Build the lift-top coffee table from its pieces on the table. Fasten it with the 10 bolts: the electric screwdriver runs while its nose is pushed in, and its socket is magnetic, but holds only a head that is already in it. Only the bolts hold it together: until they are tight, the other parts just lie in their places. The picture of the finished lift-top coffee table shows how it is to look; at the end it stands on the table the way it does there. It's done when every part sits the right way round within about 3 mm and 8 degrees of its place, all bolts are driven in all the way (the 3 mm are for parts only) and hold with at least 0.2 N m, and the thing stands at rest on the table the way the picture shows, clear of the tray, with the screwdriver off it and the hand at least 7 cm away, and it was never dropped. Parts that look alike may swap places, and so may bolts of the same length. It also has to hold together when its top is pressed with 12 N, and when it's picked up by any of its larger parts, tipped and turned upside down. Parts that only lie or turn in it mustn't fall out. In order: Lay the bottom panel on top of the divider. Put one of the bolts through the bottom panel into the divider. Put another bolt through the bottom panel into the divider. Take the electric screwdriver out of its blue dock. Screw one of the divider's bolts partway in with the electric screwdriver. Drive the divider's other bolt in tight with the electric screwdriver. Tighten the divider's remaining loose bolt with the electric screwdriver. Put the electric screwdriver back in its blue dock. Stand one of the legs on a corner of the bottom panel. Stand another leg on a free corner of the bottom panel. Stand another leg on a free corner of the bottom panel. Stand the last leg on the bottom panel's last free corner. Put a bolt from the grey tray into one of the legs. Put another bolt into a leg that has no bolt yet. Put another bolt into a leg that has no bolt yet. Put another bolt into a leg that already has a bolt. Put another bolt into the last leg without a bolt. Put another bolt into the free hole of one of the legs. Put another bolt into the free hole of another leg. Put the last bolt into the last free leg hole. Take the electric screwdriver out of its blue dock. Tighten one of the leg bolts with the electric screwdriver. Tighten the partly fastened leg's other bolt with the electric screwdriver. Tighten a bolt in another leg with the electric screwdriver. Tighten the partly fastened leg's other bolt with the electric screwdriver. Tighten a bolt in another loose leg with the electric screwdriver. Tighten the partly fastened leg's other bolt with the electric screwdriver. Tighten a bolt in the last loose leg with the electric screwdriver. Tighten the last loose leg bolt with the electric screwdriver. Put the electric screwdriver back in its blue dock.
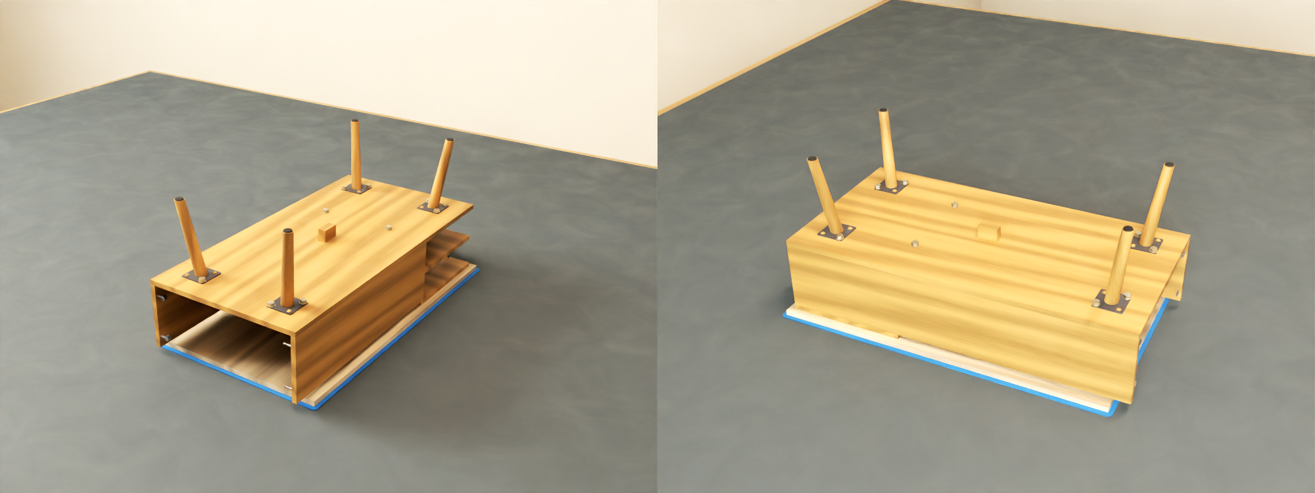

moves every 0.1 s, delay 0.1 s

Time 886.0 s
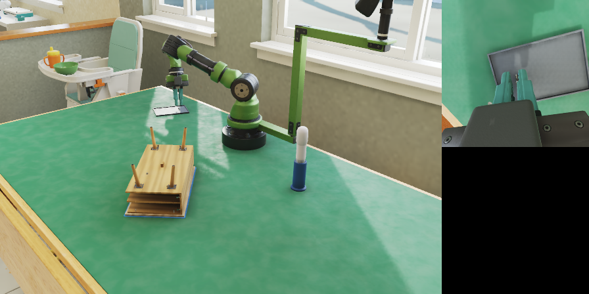C525 R454674728507594467402500478011e457597673

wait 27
R500502500
R500504500e496506498
R500505499
R500506499e495509497
R500506499
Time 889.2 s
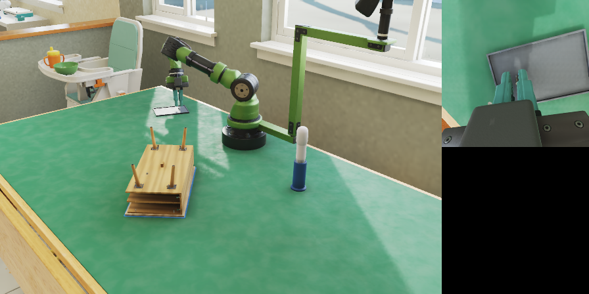C525 R454676728507594467402500478011e456599673

R500505499
R499504499
R499503500
R500502500
hold
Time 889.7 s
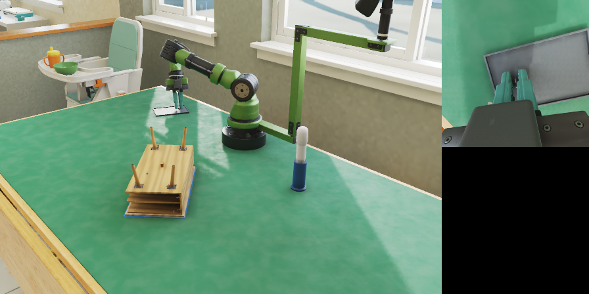C525 R454678728507594467402500478011e455601673

R500501500
R500502500
hold
R501501500500500500489
hold
hold
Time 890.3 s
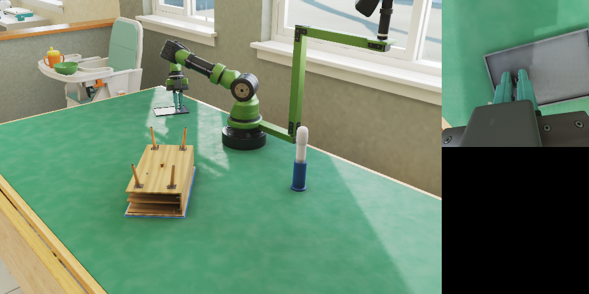C525 R454679728507594467402500478010e455601673

hold
hold
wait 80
R499498499
R499494499
R501488498
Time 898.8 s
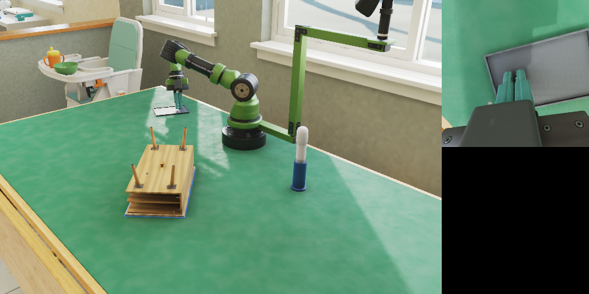C525 R454678727507594467402500478006e455600672

R502482495
R502474487500496502500
R502467478500492503500
R504463470500486506500
R506462466500479509500
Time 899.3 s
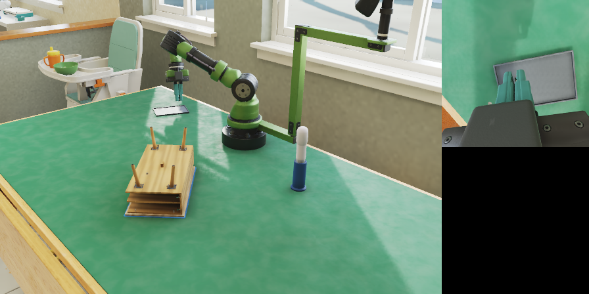C525 R455663719506595468406495467006e458587662

R505463464501471512500
R502466463501466514500
R499472461501463514500
R495478459502462514500
R489486456503461514500
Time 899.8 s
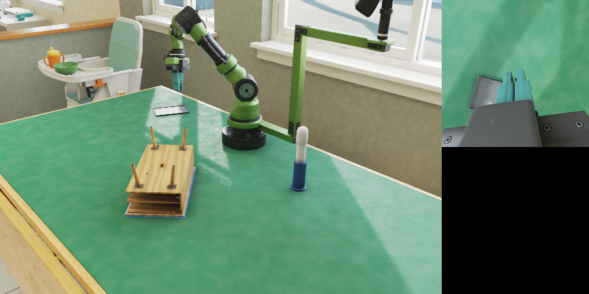C525 R456646698500596473446477419006e477564644

R485492455503461514500
R484498454504462514500
R484501454504462513500
R485502454505462512500
R488502454505462512500
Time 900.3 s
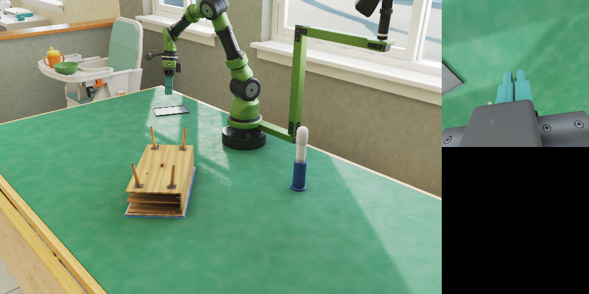C525 R447645673493598479519481404006e500553636

R492501453506462512500
R494500453507462511500
R496500452507461511500
R497500451507461510500
R498499450508462510500
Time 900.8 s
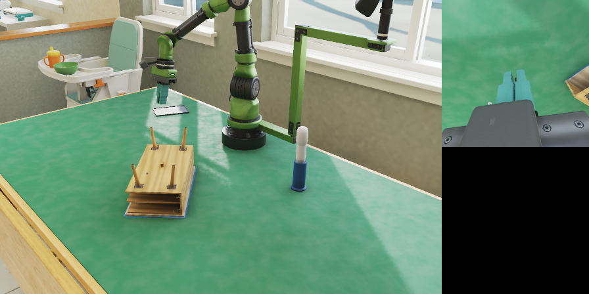C525 R444645648486598484580502441006e519549652

R500498449509462509500
R502499448509462509500
R505500448510462508500
R507499449511462508500
R509498450511462507500
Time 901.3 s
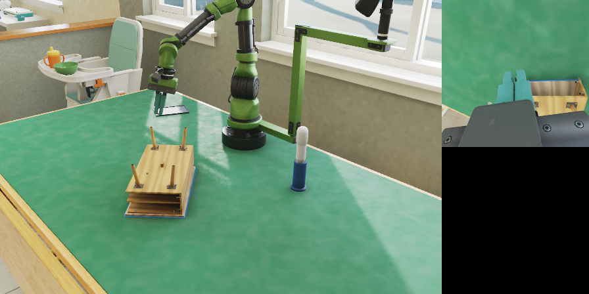C525 R446645620479597491597522510006e520549652

R514498452511462507500
R519498453512462506500
R523499454513463506500
R524500454513464505500
R524503455513464504500
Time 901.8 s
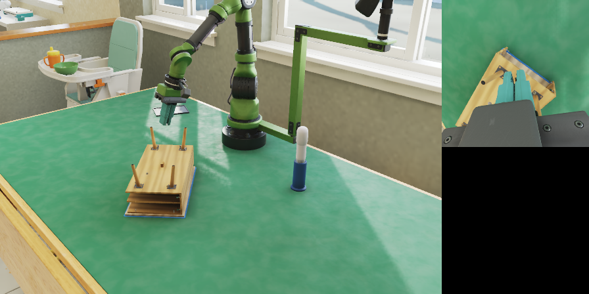C525 R456644595472596497564521574006e519549644

R522505455513465504500
R520508454512469503500
R518512454511473503500
R515516455509479502500e506510455
R512517458506485501500
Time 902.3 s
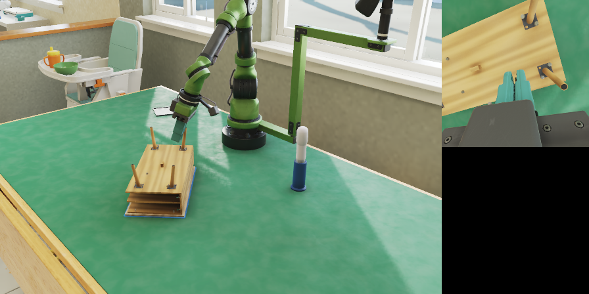C525 R467650570467594502514503599006e520552624

R508516466503491501500
R505514475501496500500
R503513485
R501513494
R500510499
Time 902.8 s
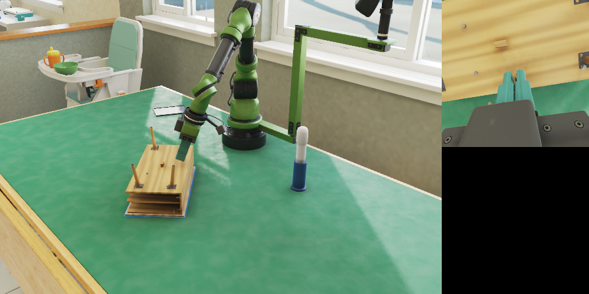C525 R469658558467594502506500600006e521557611

R499507500
R499505500
R500503500500500500514
R501502501500500500505
hold
